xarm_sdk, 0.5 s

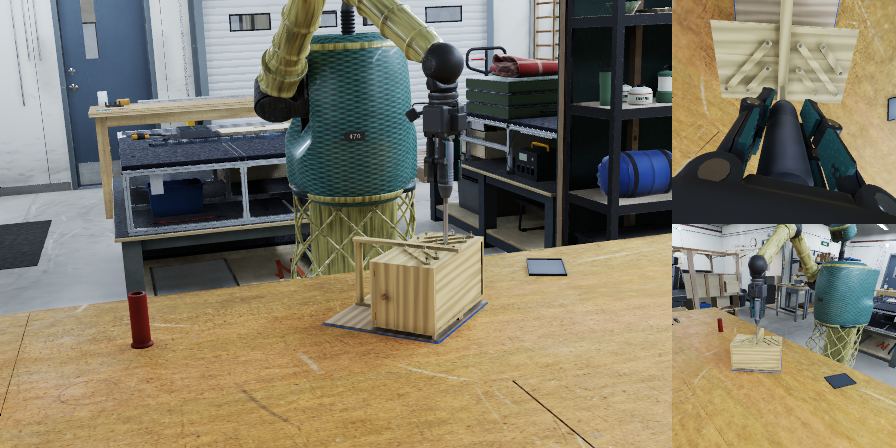R 797 163 328, 0 0 -100, -69 72 0, 33. Base. Camera 2517 -99 626, -97 1 -22, 3 100 -5
arm.set_servo_cartesian([796.8, 162.8, 328.4, 180.0, -0.2, -136.0])
arm.set_gripper_position(248)
base.move(0.0, 0.0, 0.0)

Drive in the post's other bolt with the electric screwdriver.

arm.set_servo_cartesian([797.4, 163.6, 326.0, 179.9, -0.1, -136.0])
arm.set_gripper_position(173)
